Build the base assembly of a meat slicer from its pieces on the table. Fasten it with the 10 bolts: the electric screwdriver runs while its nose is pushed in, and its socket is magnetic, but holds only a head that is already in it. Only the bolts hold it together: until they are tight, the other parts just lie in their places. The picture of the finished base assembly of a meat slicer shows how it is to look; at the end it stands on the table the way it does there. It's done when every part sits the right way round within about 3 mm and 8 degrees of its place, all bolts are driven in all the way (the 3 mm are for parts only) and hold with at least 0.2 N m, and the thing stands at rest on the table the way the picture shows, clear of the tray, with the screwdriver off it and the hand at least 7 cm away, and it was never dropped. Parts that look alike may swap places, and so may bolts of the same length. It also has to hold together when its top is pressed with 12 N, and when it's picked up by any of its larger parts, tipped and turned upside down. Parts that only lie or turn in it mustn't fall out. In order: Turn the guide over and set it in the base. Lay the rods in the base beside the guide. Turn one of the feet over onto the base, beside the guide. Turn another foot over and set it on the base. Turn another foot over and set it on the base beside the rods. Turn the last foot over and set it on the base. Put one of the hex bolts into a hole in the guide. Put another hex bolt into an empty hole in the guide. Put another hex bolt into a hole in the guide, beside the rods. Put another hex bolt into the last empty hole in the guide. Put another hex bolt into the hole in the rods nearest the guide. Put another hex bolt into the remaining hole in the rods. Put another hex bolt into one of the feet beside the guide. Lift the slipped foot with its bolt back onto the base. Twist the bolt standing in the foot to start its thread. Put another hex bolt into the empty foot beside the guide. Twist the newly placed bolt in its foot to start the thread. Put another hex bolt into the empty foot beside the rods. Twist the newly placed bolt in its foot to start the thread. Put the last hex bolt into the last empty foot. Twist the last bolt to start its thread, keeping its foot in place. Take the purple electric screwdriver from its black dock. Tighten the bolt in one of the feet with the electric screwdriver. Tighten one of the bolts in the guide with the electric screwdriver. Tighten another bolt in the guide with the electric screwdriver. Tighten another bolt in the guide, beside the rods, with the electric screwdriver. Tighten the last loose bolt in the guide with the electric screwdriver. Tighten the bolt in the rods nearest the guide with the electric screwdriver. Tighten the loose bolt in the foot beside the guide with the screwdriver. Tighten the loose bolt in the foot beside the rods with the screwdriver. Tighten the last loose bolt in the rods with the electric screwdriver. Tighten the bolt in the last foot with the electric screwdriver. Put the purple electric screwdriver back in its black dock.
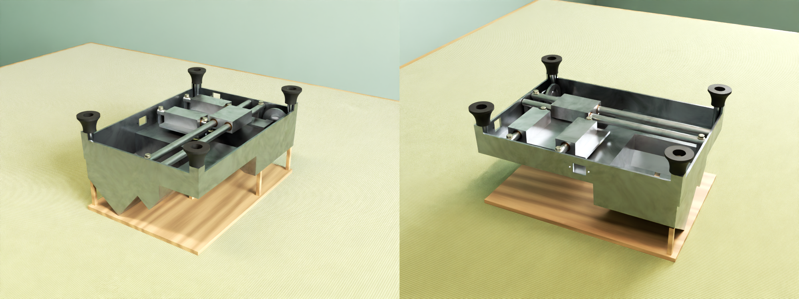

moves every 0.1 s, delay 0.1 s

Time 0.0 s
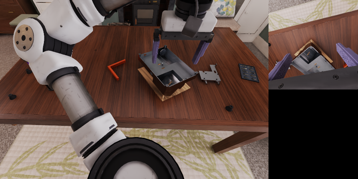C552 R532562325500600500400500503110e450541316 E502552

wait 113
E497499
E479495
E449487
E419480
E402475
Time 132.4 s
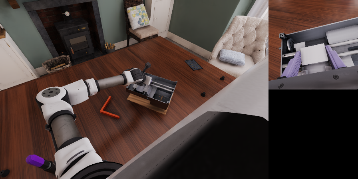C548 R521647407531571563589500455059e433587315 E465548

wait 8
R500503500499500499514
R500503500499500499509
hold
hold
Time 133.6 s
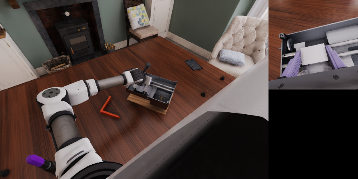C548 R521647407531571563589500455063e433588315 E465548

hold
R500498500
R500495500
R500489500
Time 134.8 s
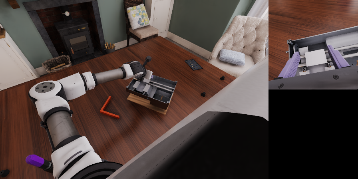C548 R521636407532571562589499455068e432580315 E465548

R500500500
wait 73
E508500
E532500
E565500
E597500
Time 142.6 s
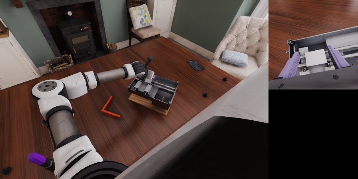C548 R533636405536571560586499449068e438580319 E469548

E619500
E625500
E612500
E584500
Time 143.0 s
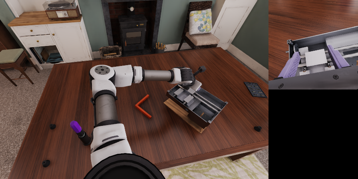C548 R610636370560571536553499415068e486580339 E497548

hold
hold
hold
hold
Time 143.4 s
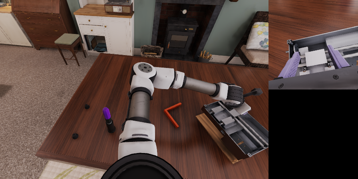C548 R638636343567571522532499405068e510580339 E509548

hold
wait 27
R500500500500500500466
R495500501500498501500
R489500502500496502500
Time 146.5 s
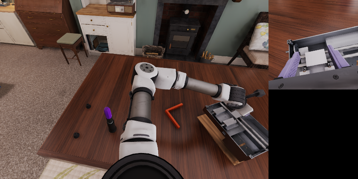C548 R637636343566572523534499406067e510580339 E510548

R476500504499491503500
R462501506498485504500
R452502509497480506500e474495500
R447503510496478506500
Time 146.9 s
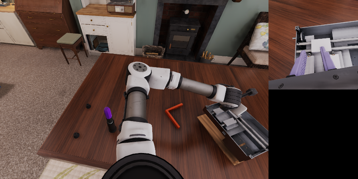C548 R620639345554577534555499416034e502581339 E510548

R445504510495478506500e472493498
R444505509495478506500
R444503508495477506500
R445504508494477506500e473494496
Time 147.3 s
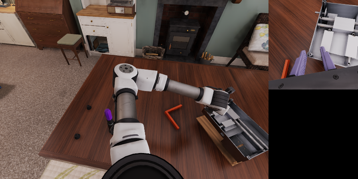C548 R599642349538582542576499435034e489581338 E510548

R445502508494477505500
R444502507493477504500
R444502506493478504500
R444501506493478503500
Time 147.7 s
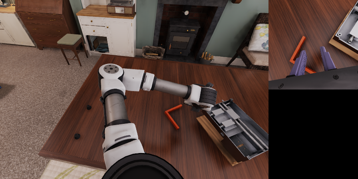C548 R576642352518588543593499464034e476579335 E510548

R445501506493477503500e467496487
R446502507492477502500
R446503506492478501500
R445504505492478501500
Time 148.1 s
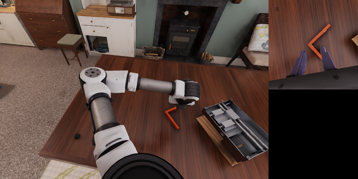C548 R549644354501593536600498500034e461579329 E510548

R445503505492477500500
R447502504492477500500
R446503504493478499500
R446505505493478498500
